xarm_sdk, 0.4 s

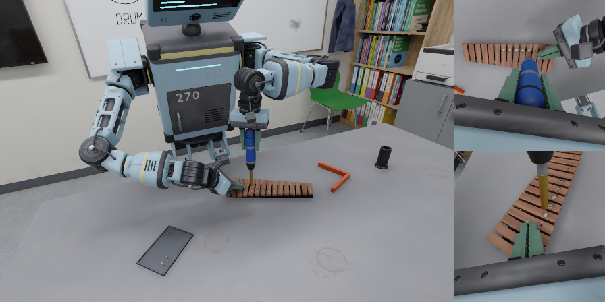R 397 47 43, -15 80 -59, 98 19 0, 2. L 423 82 213, -1 0 -100, -57 -82 0, 34. Base. Camera 1058 -186 585, -84 25 -49, 32 95 -7
right.set_servo_cartesian([397.2, 46.5, 43.0, -179.7, -54.1, 100.5])
right.set_gripper_position(14)
left.set_servo_cartesian([423.0, 81.9, 213.4, 179.9, 0.3, -34.6])
left.set_gripper_position(260)
base.move(0.0, 0.0, 0.0)

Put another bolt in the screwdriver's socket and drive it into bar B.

right.set_servo_cartesian([405.5, 28.5, 62.4, -179.3, -61.0, 100.0])
right.set_gripper_position(0)
left.set_servo_cartesian([423.2, 70.6, 263.0, 179.9, 0.3, -34.7])
left.set_gripper_position(153)
